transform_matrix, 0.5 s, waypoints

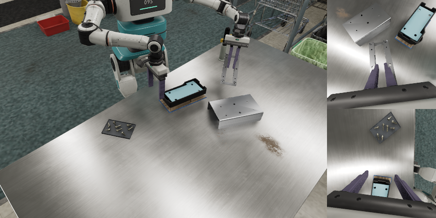R 519 -129 913, 0 0 -100, -100 -8 0, 96. L 477 364 885, 26 -24 -94, -65 -76 1, 20. Base. Camera 1407 -530 1745, -64 32 -70, 44 90 1
right matrix: 0.083 -0.997 0.001 0.519 -0.997 -0.083 -0.002 -0.129 0.002 -0.001 -1.000 0.913; gripper: 0.096
left matrix: 0.717 -0.646 0.262 0.477 -0.601 -0.764 -0.237 0.364 0.353 0.013 -0.936 0.885; gripper: 0.020
base: 0.000 0.000 0.000

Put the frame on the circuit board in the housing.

right matrix: 0.083 -0.997 0.000 0.519 -0.997 -0.083 -0.003 -0.128 0.003 0.000 -1.000 0.913
left matrix: 0.482 -0.858 0.180 0.484 -0.775 -0.513 -0.370 0.240 0.409 0.039 -0.912 0.885; gripper: 0.031
